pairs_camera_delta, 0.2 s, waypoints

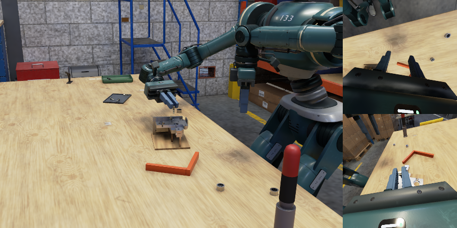R 6 -33 1327, 45 57 -69, -87 13 -47, 11. L 216 -24 1166, -1 95 31, -12 30 -95, 48. Base. Camera 1267, 1 -95 -31

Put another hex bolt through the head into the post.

R: position x=+0 y=+12 z=+4 rotation rx=+0.0 ry=+0.2 rz=+0.0 grip=-5 | L: position x=+0 y=+0 z=+0 | base forward=+0 left=+0 turn_left=+0.0
